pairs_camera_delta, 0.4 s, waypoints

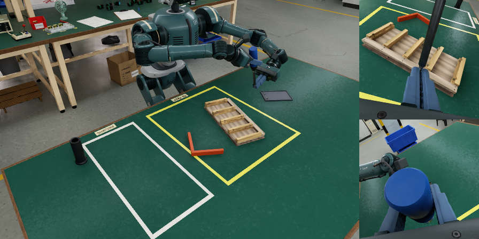R 337 -261 1178, 86 8 51, 33 66 -67, 35. L 369 -165 1295, -65 72 -24, -69 -43 58, 2. Base. Camera 1535, -1 -80 -60

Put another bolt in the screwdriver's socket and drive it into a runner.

R: position x=+0 y=+1 z=+2 rotation rx=-0.1 ry=-0.1 rz=+0.1 grip=-34 | L: position x=-1 y=-3 z=-3 rotation rx=-0.6 ry=-0.2 rz=+0.4 grip=-2 | base forward=+0 left=+0 turn_left=+0.0
